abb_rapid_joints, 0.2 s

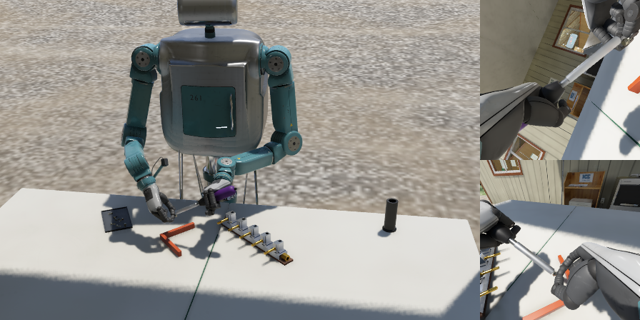R joints 12 13 -22 96 36 -61 32, 441 -62 841, -19 61 -77, 98 6 -20, 0, tips 18 41 106, 19 54 108, 7 45 63. L joints 6 11 -45 97 -71 -47 59, 492 92 889, 72 26 -64, -69 31 -65, 0, tips 35 -64 103, 20 -37 68, 5 -37 67. Torso joints 379. Base. Camera 2022 437 1841, -89 -15 -43, -16 99 -2
T_ROB_R: MoveAbsJ [12.2,13.3,-21.7,96.1,36.4,-60.6,31.9], vmax, fine, tool0;
T_ROB_R: g_MoveTo 0.0;
T_ROB_R: Set_thumb [18.0,41.0,105.8];
T_ROB_R: Set_index [19.2,53.9,107.6];
T_ROB_R: Set_middle [6.5,44.9,62.5];
T_ROB_L: MoveAbsJ [6.5,11.3,-44.6,96.7,-70.8,-46.8,58.8], vmax, fine, tool0;
T_ROB_L: g_MoveTo 0.0;
T_ROB_L: Set_thumb [35.2,-63.8,103.0];
T_ROB_L: Set_index [20.1,-37.2,68.1];
T_ROB_L: Set_middle [5.5,-37.5,66.5];
Set_torso [378.8];
Set_base [0.0,0.0,0.0];

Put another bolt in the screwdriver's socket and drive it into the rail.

T_ROB_R: MoveAbsJ [11.9,13.9,-21.3,97.8,36.7,-61.7,32.5], vmax, fine, tool0;
T_ROB_R: Set_thumb [20.1,55.7,96.4];
T_ROB_R: Set_index [22.5,39.8,98.3];
T_ROB_R: Set_middle [6.5,44.7,63.2];
T_ROB_L: MoveAbsJ [6.4,11.3,-44.5,96.9,-70.3,-46.8,58.4], vmax, fine, tool0;
T_ROB_L: Set_thumb [34.4,-65.6,102.0];
T_ROB_L: Set_index [21.2,-45.2,57.1];
T_ROB_L: Set_middle [6.3,-47.4,57.4];
